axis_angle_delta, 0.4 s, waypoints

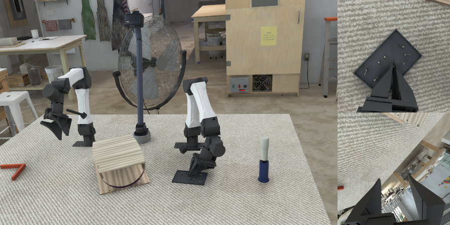R 409 -240 227, 70 12 -71, 37 78 50, 69. L 363 325 17, 18 -36 -91, -89 -45 0, 6. Camera 1657 535 852, -91 -20 -37, -18 98 -8

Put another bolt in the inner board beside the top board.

right position: 0.0 0.0 0.0
left position: 0.9 -1.3 2.8; rotation: 0.30 -0.37 -0.88 9.2; gripper: 0.4
